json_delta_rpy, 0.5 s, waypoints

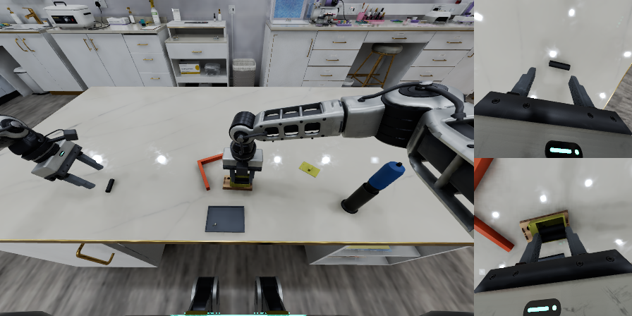R 422 -17 803, 1 0 -100, -7 -100 0, 47. L 425 471 816, 8 -33 -94, -98 -21 -1, 66. Base. Head 0 48. Camera 119 0 1241, 67 0 -74, 0 -100 0

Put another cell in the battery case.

{"right": {"position": {"x": 0.1, "y": 0.0, "z": 0.2}, "grip": 0.57}, "left": {"position": {"x": 0.0, "y": -0.5, "z": 0.0}}, "head": {"pan": 0.0, "tilt": -0.1}}
